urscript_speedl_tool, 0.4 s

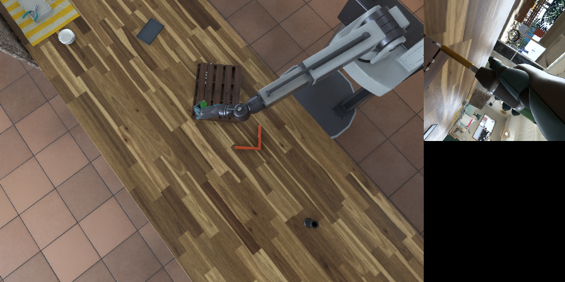R -90 1255 454, -60 25 76, -75 12 -64, 0, tips 65 97 78, 21 45 88, 5 36 83, -11 35 78, -28 42 74. Base. Camera 1434, -2 98 21, 100 2 0

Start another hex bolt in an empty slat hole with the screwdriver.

speedl(in_tool([0.014, -0.003, 0.002, 0.00, 0.00, 0.00]), a=5)
rq_move(255)
set_thumb([0.000, 0.000, 0.000])
set_index([0.000, 0.000, 0.000])
set_middle([0.000, 0.000, 0.000])
set_ring([0.000, 0.000, 0.000])
set_little([0.000, 0.000, 0.000])
set_base([0.000, 0.000, 0.000])
